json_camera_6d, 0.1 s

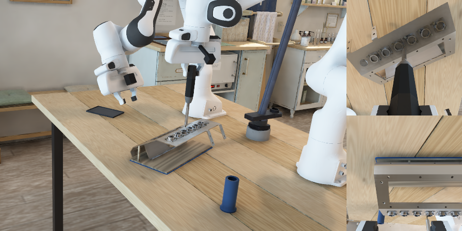R -162 -58 1445, 33 94 2, 56 -21 80, 52. L 62 -145 1352, -10 94 32, -87 7 -49, 28. Camera 595, 8 -95 -31
{"right": {"position": [-0.162, -0.058, 1.445], "rotation": [-0.760, 0.260, 0.596, 0.557, -0.211, 0.803], "gripper": 0.052}, "left": {"position": [0.062, -0.145, 1.352], "rotation": [0.489, 0.325, -0.809, -0.866, 0.074, -0.494], "gripper": 0.028}}

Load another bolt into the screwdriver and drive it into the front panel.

{"right": {"position": [-0.162, -0.058, 1.444], "rotation": [-0.762, 0.260, 0.593, 0.555, -0.210, 0.805], "gripper": 0.052}, "left": {"position": [0.062, -0.146, 1.352], "rotation": [0.489, 0.325, -0.809, -0.866, 0.074, -0.494], "gripper": 0.000}}
